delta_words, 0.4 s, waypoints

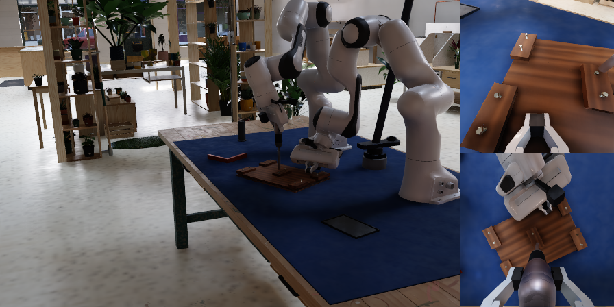R 174 399 1848, 35 93 12, 32 0 -95, 34. L 296 580 1853, -46 58 -67, -82 0 57, 0. Camera 610, -1 26 97, 100 3 0

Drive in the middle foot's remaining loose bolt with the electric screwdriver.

R right 19 up 21 away 17 tipaway 0 close 34 L right 1 down 4 near 1 tipaway 0 open 1
